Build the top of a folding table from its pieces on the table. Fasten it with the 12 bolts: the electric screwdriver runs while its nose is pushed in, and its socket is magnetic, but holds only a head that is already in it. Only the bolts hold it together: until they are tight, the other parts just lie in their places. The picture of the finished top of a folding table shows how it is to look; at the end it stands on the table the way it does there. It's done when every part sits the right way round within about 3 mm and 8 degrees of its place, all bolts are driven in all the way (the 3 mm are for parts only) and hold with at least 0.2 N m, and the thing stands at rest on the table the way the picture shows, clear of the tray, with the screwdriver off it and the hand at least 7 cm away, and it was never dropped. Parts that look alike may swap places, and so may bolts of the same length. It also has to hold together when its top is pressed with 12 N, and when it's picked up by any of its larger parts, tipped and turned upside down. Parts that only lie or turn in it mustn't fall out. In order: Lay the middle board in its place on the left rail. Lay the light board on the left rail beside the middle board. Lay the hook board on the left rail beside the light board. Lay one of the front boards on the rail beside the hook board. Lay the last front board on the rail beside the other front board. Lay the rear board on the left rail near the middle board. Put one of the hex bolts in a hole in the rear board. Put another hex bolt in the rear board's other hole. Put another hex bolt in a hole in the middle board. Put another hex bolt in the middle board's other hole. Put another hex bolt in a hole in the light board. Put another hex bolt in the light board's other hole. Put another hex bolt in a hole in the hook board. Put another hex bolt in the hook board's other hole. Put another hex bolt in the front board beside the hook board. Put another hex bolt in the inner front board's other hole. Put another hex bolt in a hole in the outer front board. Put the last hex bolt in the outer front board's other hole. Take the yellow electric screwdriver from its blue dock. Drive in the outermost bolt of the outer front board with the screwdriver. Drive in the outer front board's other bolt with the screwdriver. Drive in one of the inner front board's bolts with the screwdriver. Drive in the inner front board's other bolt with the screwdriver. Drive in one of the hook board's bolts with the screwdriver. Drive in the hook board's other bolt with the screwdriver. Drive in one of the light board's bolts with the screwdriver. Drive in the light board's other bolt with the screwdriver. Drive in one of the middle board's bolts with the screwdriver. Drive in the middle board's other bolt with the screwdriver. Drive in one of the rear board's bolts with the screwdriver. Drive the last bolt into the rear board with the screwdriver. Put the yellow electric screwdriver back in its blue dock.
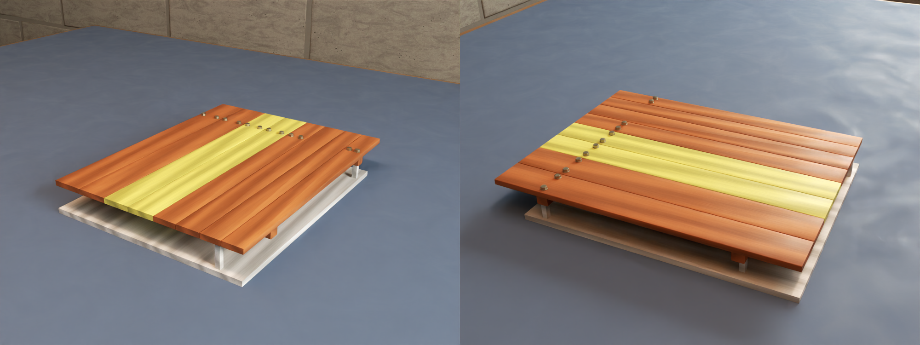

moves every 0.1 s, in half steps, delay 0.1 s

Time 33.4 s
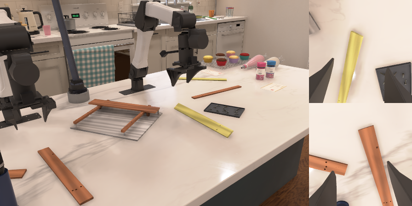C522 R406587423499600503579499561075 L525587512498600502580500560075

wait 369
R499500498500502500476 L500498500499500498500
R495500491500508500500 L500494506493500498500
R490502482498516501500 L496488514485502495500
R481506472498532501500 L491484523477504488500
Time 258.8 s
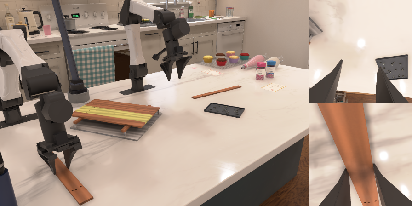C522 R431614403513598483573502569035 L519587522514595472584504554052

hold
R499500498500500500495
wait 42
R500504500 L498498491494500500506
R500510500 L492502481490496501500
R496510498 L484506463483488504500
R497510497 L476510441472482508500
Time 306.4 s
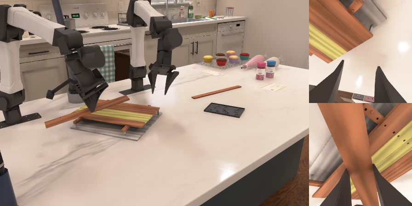C522 R440596467526592528459484590034 L508592493489593464591524535048

R525506471493566514500 L612516535517440504500
R528506471494564511500 L609514541517442504500
R529506472495564510500 L609514546517440504500
R530510477497560505500 L607514553515440503500
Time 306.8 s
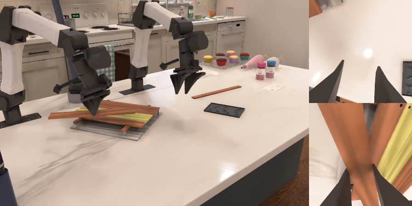C522 R444597462527595515498485599034 L527595499499596471572521567048

R528516481495552504500 L600516561515442505500
R521522485497538503500 L596518565515444505500
R514524485498526501500 L594520569514444504500
R509518492500514500500 L586518576514446504500
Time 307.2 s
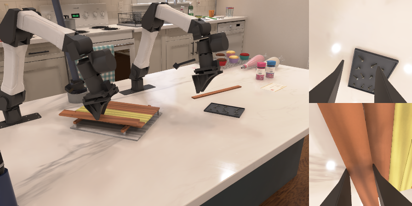C522 R449601459526596504531488594034 L549598513506598483534514593048

R505514496 L582518580512446505500
L580520587512446505500
L574522592512446505500
L568522594514446504500
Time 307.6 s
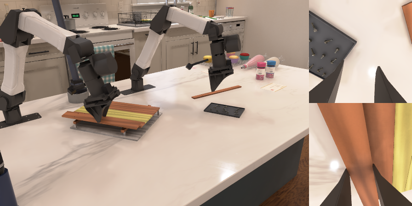C522 R449602459527596504533487594034 L563601527507599493502507600048

R499506496 L560522594512448505500
L556522599512448505500
L551522599511450504500
L541520591511456504500
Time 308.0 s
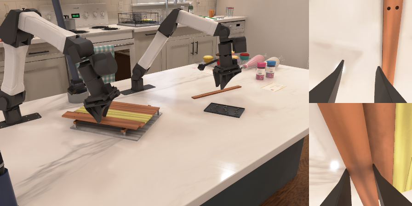C522 R449602459527596504533487594034 L576605548505600504463498593048

L532518578510462502500
L520514557507472502500
L510510536504484502500
L507506520503492503500
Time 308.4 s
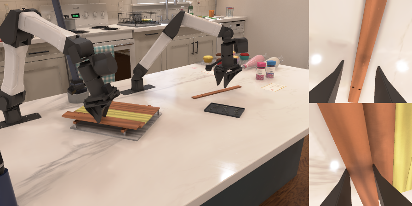C522 R449602459527596504533487594034 L580608559502600509446494584048

hold
L501502502
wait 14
R500508497498500501500
R500510497
